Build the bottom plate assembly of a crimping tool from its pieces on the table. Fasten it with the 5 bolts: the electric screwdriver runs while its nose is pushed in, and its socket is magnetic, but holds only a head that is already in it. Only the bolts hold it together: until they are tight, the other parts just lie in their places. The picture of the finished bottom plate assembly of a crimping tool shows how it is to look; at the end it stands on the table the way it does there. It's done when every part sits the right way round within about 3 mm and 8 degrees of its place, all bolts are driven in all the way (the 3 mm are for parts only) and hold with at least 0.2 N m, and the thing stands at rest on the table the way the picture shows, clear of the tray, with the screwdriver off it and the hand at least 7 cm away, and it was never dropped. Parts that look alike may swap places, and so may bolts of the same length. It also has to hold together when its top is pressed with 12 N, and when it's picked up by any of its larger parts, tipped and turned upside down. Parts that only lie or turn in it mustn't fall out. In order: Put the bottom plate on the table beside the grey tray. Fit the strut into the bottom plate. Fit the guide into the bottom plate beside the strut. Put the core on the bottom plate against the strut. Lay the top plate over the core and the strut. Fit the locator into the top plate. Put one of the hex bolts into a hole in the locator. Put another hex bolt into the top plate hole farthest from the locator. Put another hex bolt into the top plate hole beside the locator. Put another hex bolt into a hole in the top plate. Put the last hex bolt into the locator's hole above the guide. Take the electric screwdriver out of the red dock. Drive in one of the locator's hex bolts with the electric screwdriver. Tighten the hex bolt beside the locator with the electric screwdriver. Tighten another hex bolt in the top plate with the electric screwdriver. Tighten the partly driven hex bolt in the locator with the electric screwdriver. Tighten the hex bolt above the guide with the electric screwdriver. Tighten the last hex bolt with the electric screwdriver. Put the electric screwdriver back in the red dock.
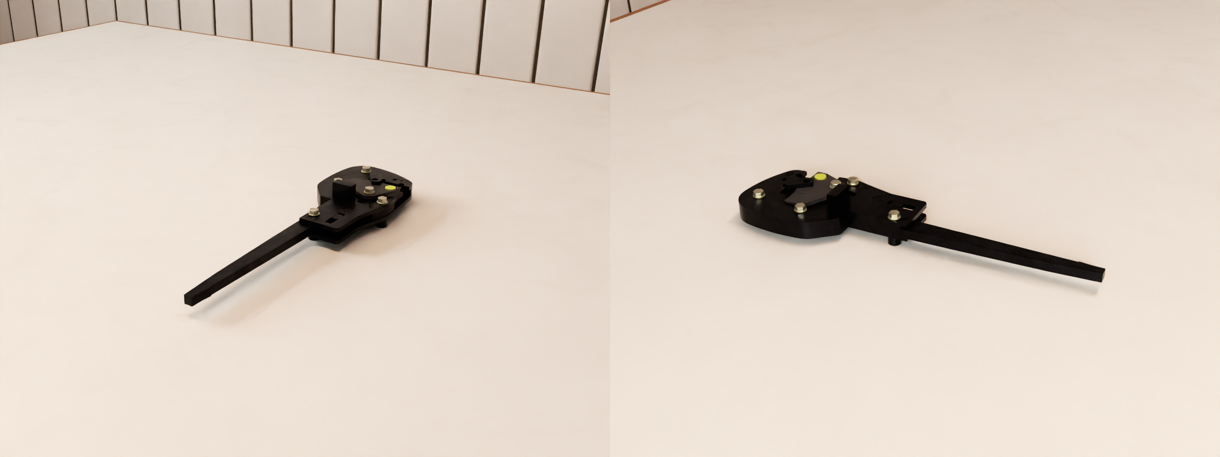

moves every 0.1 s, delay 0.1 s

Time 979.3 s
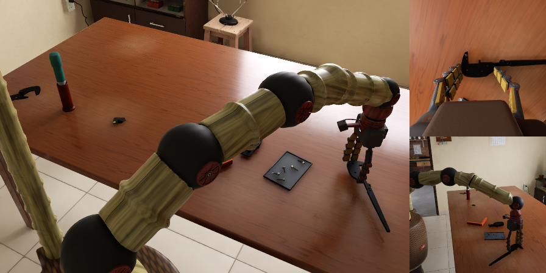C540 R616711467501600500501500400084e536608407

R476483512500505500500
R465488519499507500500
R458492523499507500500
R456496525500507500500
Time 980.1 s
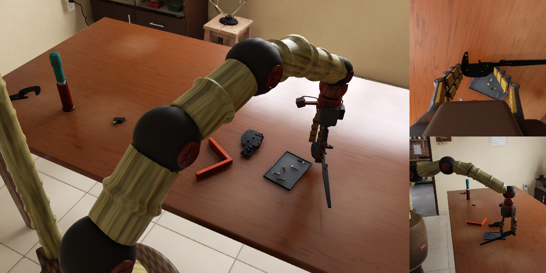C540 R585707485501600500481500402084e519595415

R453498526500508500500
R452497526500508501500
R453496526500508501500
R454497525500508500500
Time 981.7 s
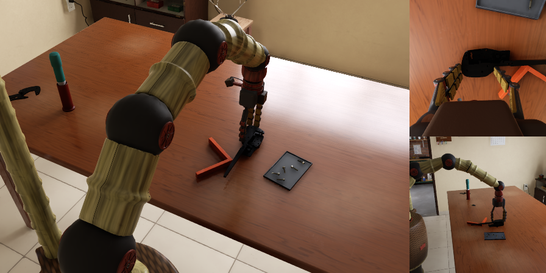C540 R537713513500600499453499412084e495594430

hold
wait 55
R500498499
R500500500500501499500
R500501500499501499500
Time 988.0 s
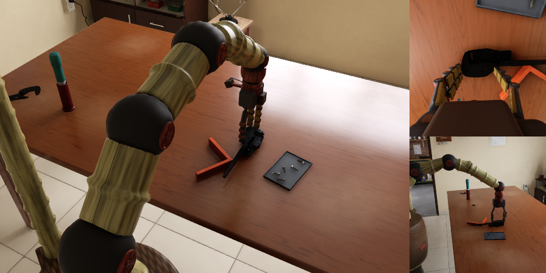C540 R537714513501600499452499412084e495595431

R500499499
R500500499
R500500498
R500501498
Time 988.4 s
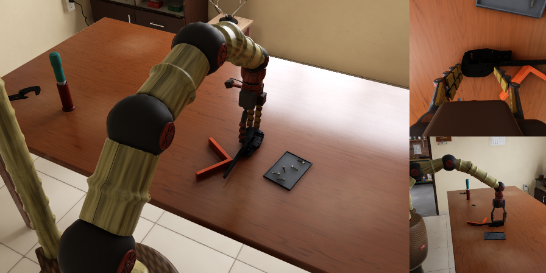C540 R537715513501600498452499412084e496596431

R499501498
R499502499
R499501499
R499500499
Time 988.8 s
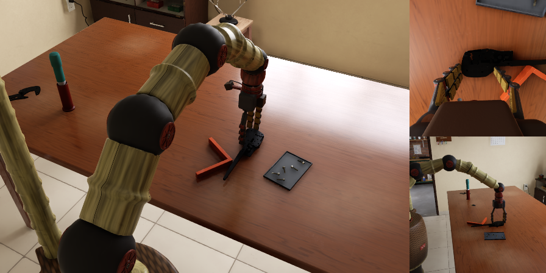C540 R537716513501600499452500412084e496596431

hold
hold
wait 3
R499500498500500500514
R499500498500500500508
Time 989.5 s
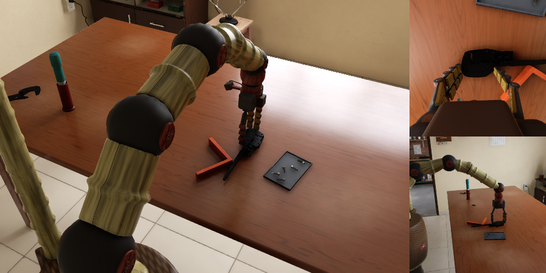C540 R537717513501600499452500412084e496596431

hold
hold
R500498499
hold
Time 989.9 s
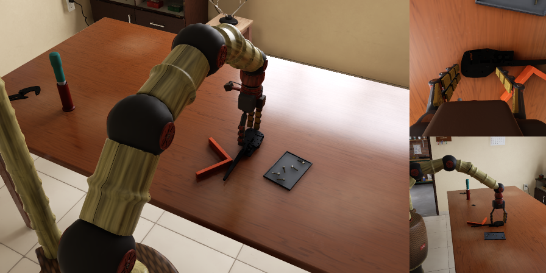C540 R536717513501600499452500412098e496597432

hold
hold
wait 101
R500496499
R500494499
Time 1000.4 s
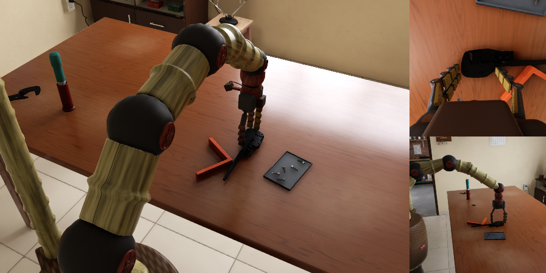C540 R537717513501600499452500412092e496597432

R499489498
R499485498500500500460
R496480499500497500460
R492476501500494500460
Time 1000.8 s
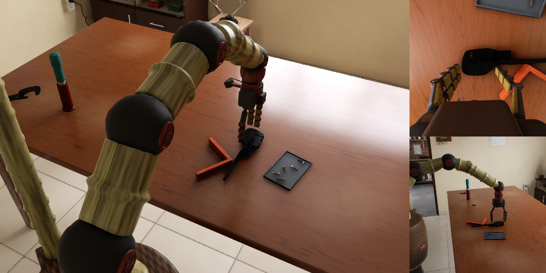C540 R536712513501600499453500412092e495594430

R481472504500487500500
R469469506500478501460
R460468508500471501460
R456468509500468500460
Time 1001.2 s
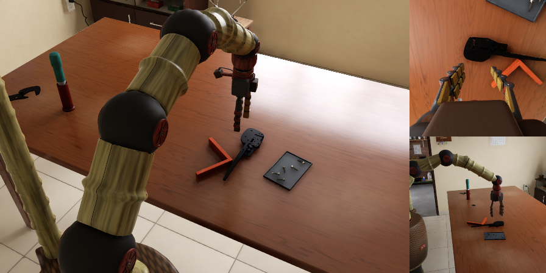C540 R525701516501600500480500402061e488586429

R454469510500467500460
R454470511499466501466
R454471510499466501500
R454471511500466501500
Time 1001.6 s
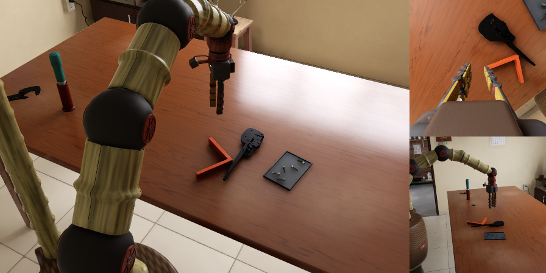C540 R507689520501600500528500404025e478580428

R454469510500467501500
R454468510500467501500
R454469510500466500500
R453471509500466500500
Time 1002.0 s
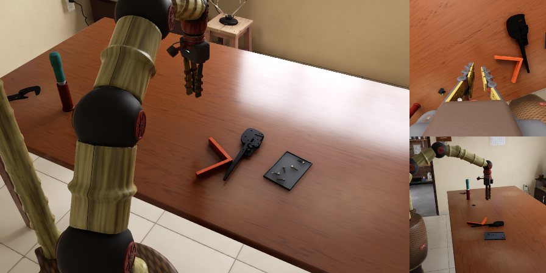C540 R488677525501600501570500428018e468575427

R453470509500467501500
R453470509500467501500
R452468510500466501500
R450467510500464500500
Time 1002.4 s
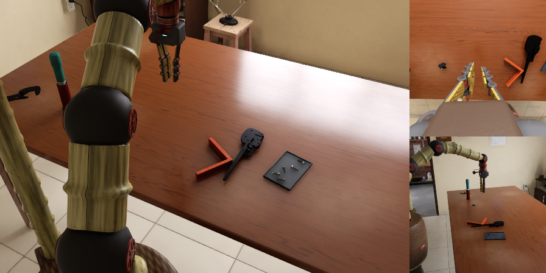C540 R468665530500600501595500470018e459573427

R450468510500464500500
R452470510500465501500
R457472509500468501500
R462475507500471501500
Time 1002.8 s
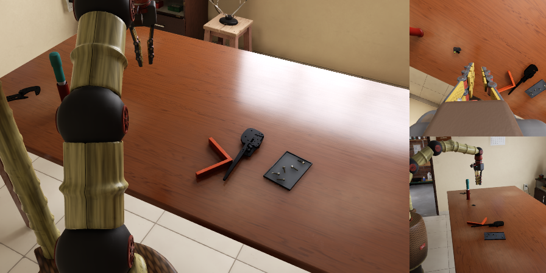C540 R449653535499600501598500519018e451574430

R470479505500478500500
R480486503500485500500
R489491501500492501500
R496496499500497501500
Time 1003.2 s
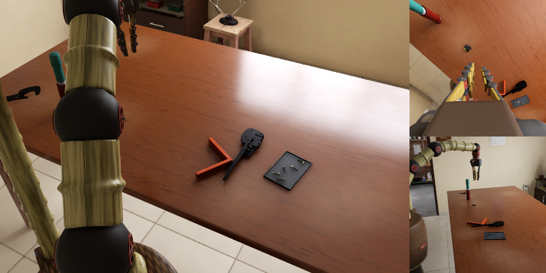C540 R439647537499600500590501543018e446576432

hold
hold
R500498498
hold
B500501500
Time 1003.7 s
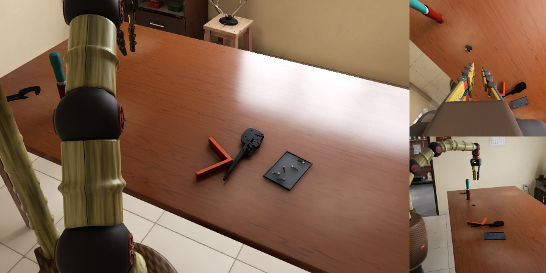C540 R439647538499600500590501543018e446576432

B498503500
B496505500
B493508500
B491512500
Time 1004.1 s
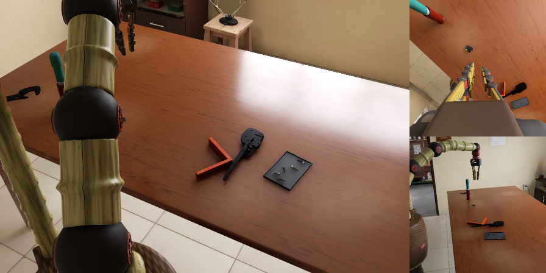C540 R437647538498600500590501543018e444576433

B489515500
B487518500
B485520500
B483523500
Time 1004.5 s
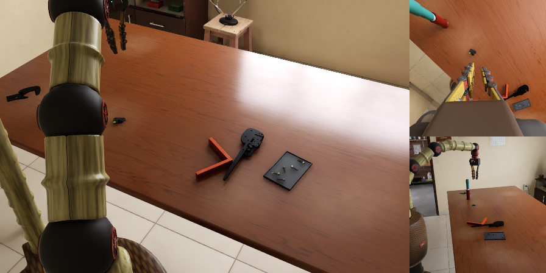C540 R429647542499600500590501543018e436576436

B481525500
B479528500
B477530500
B476532500
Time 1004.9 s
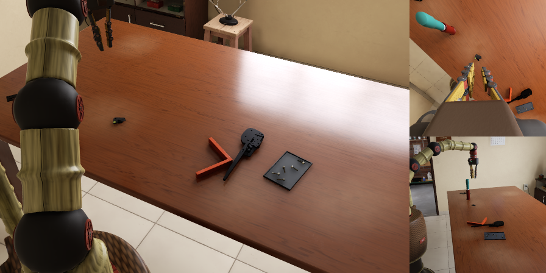C540 R416647547499600500590501543018e423576441

B474534500
B473535500
B472537500
B472538500
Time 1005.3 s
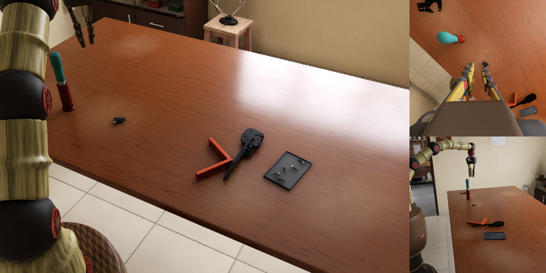C540 R399647553499600500590501543018e406576447

B471539500
B471539500
B470539500
B470540501
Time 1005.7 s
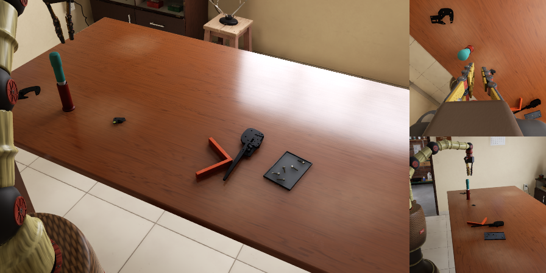C540 R380647560499600500590501543018e387576455

B470540501
B470539500
B471539500
B472538500
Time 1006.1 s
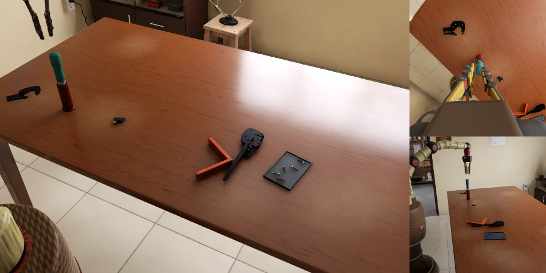C540 R361647568499600500590501543018e368576462

B472537500
B473536500
B474535500
B476532500
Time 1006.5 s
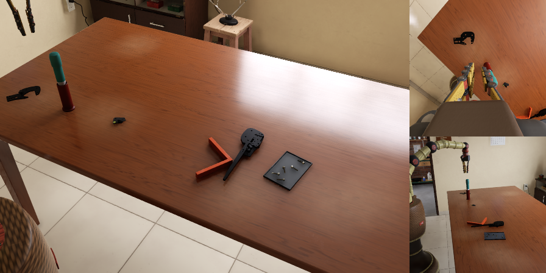C540 R343647574499600500590501543018e350576469

B477530500
B478529500
B480527500
B482524500
